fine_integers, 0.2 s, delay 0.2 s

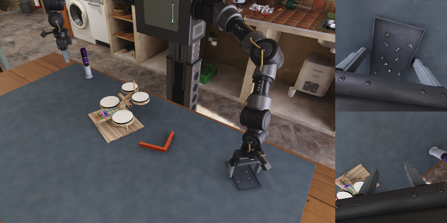R 471 -388 258, 0 0 -100, -61 -79 0, 60. L 430 653 18, 0 0 -100, 72 -69 0, 110. Camera 1115 747 823, -64 -45 -62, -58 81 0
47139,-38754,25761,29724,-10074,46,5999,43007,65336,1836,-28910,-12268,37,11000

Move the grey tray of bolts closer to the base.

47145,-38762,25734,29725,-10073,44,5999,43018,65342,1316,-28917,-12255,15,7000
